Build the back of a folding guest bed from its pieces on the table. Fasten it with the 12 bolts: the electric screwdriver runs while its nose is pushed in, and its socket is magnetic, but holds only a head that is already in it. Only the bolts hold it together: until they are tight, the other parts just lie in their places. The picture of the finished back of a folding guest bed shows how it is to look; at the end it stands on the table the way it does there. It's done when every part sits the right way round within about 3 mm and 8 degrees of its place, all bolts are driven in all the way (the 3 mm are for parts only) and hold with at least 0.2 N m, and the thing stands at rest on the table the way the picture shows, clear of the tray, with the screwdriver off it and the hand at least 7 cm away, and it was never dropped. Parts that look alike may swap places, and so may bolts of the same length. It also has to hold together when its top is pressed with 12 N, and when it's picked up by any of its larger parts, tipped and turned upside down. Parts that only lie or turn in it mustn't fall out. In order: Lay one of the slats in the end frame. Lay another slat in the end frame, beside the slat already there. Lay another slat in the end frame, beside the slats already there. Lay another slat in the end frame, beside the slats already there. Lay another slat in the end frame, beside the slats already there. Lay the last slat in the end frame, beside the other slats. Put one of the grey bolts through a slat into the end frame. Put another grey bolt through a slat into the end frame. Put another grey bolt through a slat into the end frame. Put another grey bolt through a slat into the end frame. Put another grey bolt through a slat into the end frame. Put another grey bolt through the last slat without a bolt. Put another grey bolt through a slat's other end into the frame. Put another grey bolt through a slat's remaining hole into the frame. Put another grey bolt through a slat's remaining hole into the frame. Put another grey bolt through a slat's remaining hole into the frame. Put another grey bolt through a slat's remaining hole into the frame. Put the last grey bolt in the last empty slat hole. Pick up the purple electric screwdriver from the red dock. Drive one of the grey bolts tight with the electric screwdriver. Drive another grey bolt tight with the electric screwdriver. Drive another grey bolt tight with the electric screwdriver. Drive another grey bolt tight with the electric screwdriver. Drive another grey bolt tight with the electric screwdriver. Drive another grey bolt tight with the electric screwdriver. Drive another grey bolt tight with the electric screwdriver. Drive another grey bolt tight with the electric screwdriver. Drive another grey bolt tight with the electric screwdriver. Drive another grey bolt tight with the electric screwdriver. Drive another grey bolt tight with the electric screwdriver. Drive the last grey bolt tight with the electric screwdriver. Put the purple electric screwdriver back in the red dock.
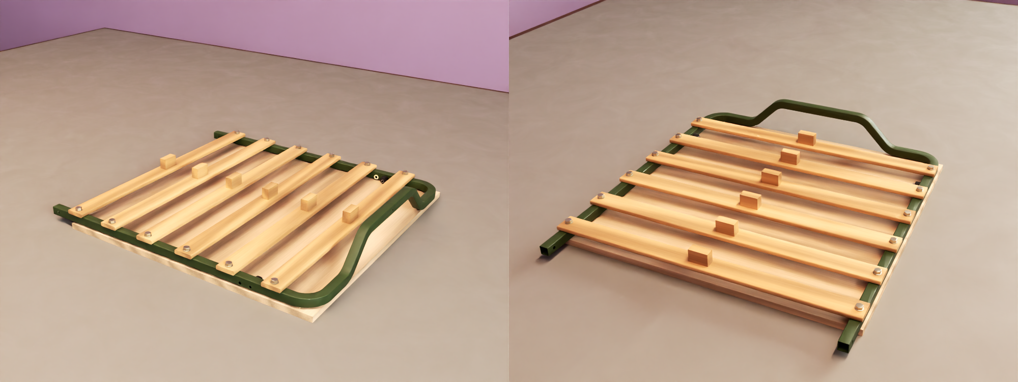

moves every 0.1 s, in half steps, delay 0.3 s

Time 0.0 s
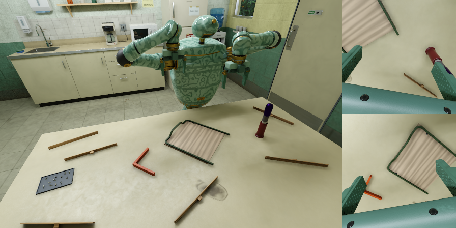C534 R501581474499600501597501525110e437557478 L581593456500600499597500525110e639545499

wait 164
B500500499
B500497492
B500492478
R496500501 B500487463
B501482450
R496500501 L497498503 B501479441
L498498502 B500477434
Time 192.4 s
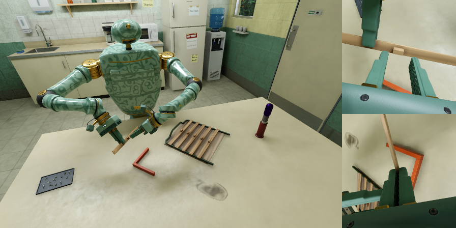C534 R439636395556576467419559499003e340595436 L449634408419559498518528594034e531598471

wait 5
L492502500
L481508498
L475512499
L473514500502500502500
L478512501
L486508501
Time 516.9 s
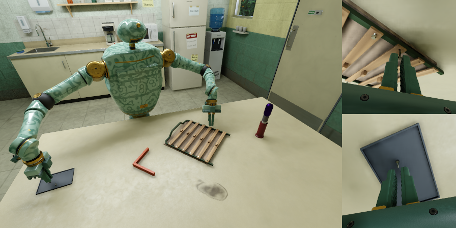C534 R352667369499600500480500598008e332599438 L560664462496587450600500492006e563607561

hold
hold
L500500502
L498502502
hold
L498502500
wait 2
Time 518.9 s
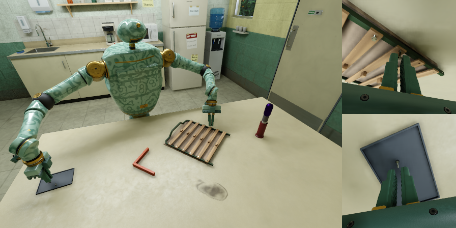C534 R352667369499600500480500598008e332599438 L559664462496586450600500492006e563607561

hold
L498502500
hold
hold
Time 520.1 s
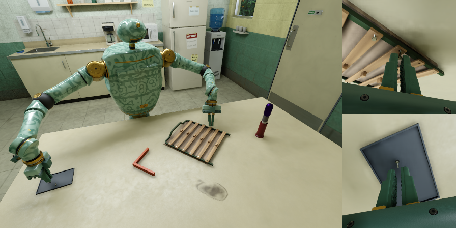C534 R352667369499600500480500598008e332599438 L560664462496587450600500492006e563607561

hold
hold
Le492516502
hold
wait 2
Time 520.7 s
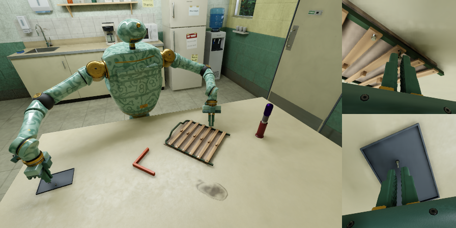C534 R352667369499600500480500598008e332599438 L560664462496587450600500492006e562609561

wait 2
L500502502
L498502502
hold
L498500500
hold
L500502498
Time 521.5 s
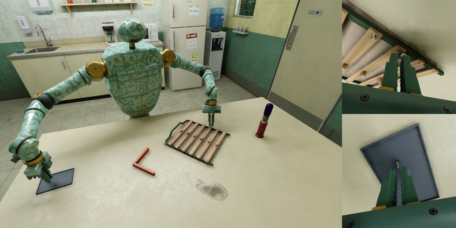C534 R352667369499600500480500598008e332599438 L560664462496586450600500492006e562609561

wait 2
L502500498
hold
L502502502
hold
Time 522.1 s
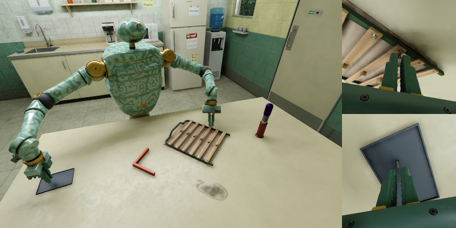C534 R352667369499600500480500598008e332599438 L560664461496587450600500492006e562610561

L501500504
hold
L499502504
hold
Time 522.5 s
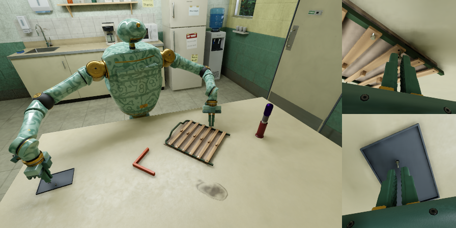C534 R352667369499600500480500598008e332599438 L560664461496586450600500492006e562609561

hold
L500500500
hold
L500502500
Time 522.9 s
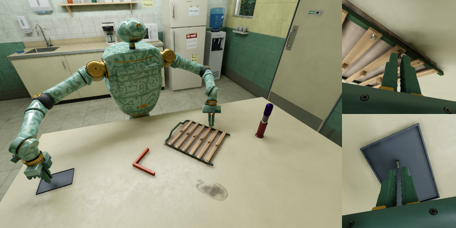C534 R352667369499600500480500598008e332599438 L560664462496586450600500492006e562609561

hold
hold
hold
hold
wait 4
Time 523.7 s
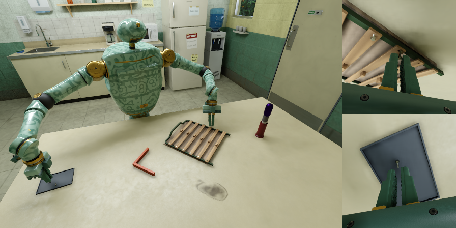C534 R352667369499600500480500598008e332599438 L560664462496587450600500492006e562609561

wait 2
L500502498
L499500496
hold
L500502498
L500502498
hold
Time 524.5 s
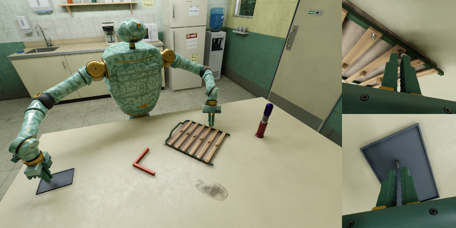C534 R352667369499600500480500598008e332599438 L560664461496587450600500492006e562610560

L500500498
hold
hold
hold
hold
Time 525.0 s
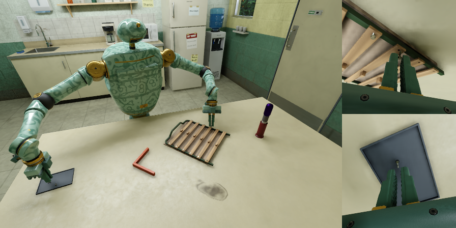C534 R352667369499600500480500598008e332599438 L560664461496587450600500492006e562610560

hold
hold
hold
hold
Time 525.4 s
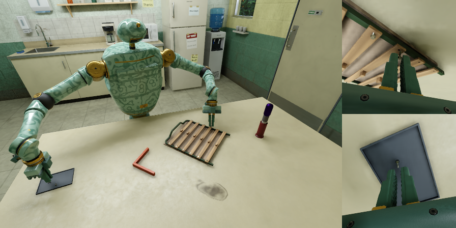C534 R352667369499600500480500598008e332599438 L560664461496587450600500492006e562610560

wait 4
L498502502
L499502504
L499502506
hold
L501500504
L501502504
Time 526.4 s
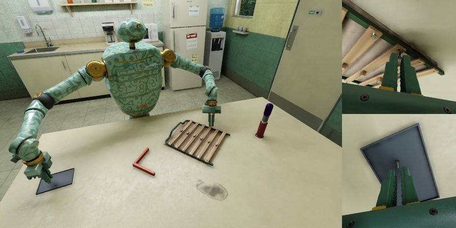C534 R352667369499600500480500598008e332599438 L560664461496586450600500492006e562610561

L501502504
hold
L501502504
hold
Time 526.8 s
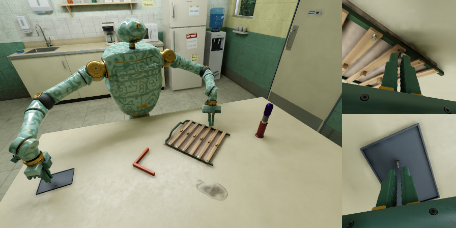C534 R352667369499600500480500598008e332599438 L560664462496586450600500492006e562609561

hold
hold
hold
hold
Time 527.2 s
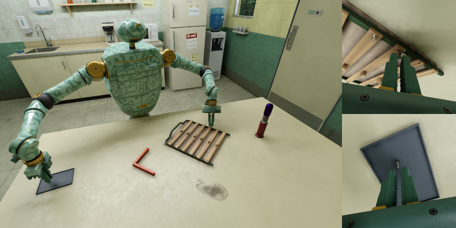C534 R352667369499600500480500598008e332599438 L560664462496586450600500492006e562609561

hold
hold
hold
hold
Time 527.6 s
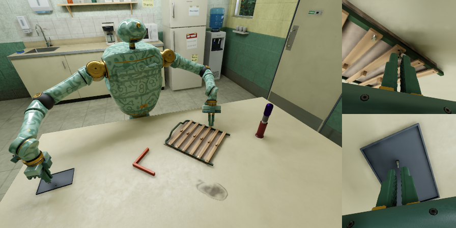C534 R352667369499600500480500598008e332599438 L560664462496586450600500492006e562609561

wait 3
L499500504
L497502505
L497502503
L496500501
hold
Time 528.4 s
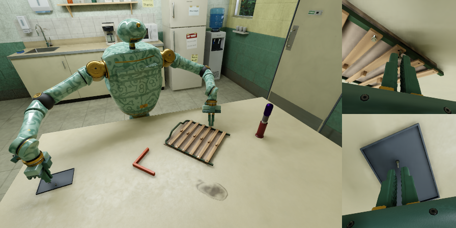C534 R352667369499600500480500598008e332599438 L559664462496586450600500492006e562609562

L498502498
L497500497
hold
L500500498
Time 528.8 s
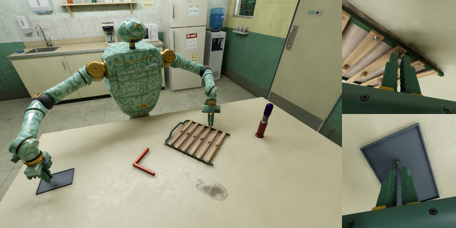C534 R352667369499600500480500598008e332599438 L559664463496587450600500492006e562609562

L502500498
hold
L502500500
L504502501
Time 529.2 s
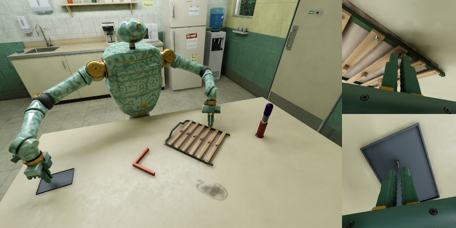C534 R352667369499600500480500598008e332599438 L559665462496587450600500492006e562610561

hold
hold
L502500502
L503502503
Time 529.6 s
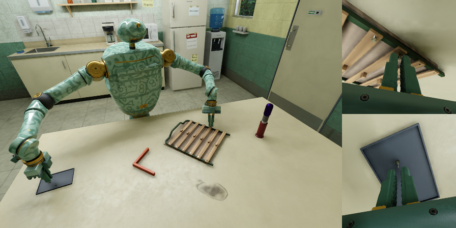C534 R352667369499600500480500598008e332599438 L560665462496587450600500492006e562610561

hold
L501502504
hold
L499500506
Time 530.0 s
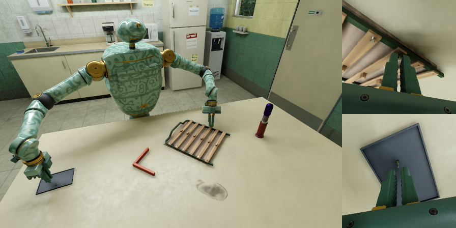C534 R352667369499600500480500598008e332599438 L560666462496586450600500492006e562610561

L499500506
L501502504
L500502500
hold
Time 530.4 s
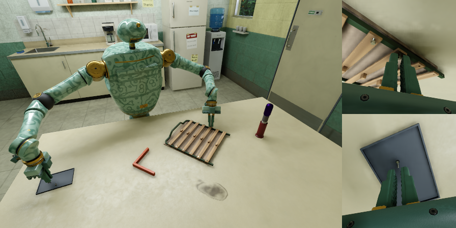C534 R352667369499600500480500598008e332599438 L559666462496586450600500492006e562610562

hold
hold
hold
hold
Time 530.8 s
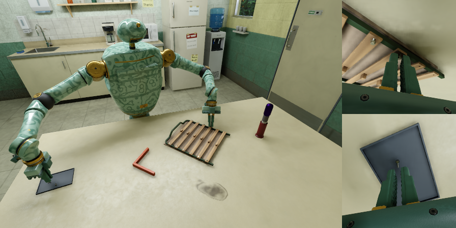C534 R352667369499600500480500598008e332599438 L559666462496586450600500492006e561610561

hold
Le496510501
hold
hold
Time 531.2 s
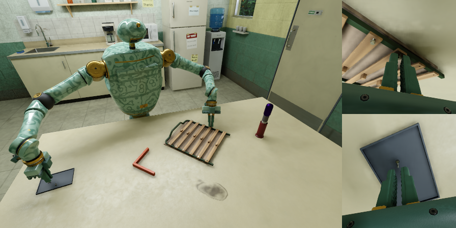C534 R352667369499600500480500598008e332599438 L559666462496586450600500492006e561610561

hold
hold
hold
L498500500
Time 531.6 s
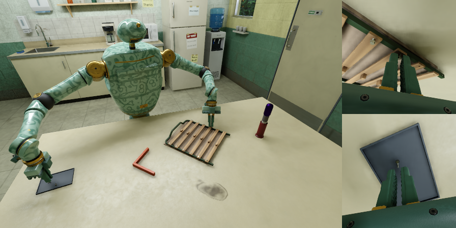C534 R352667369499600500480500598008e332599438 L560666462496586450600500492006e561611562

L498502498
hold
L500500500
hold
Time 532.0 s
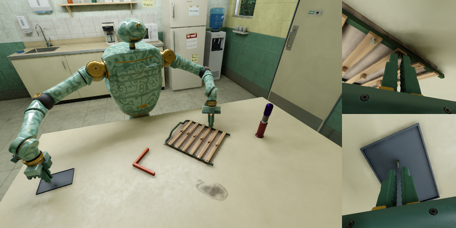C534 R352667369499600500480500598008e332599438 L559666462496587450600500492006e561611561

L498500500
hold
L496502501
hold
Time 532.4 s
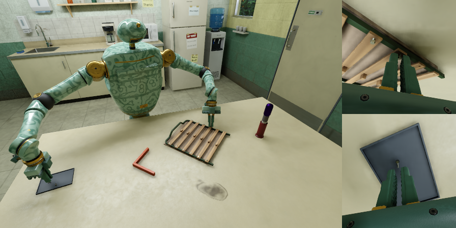C534 R352667369499600500480500598008e332599438 L559666462496587450600500492006e561611561

L498500498
hold
L500502498
L502502500
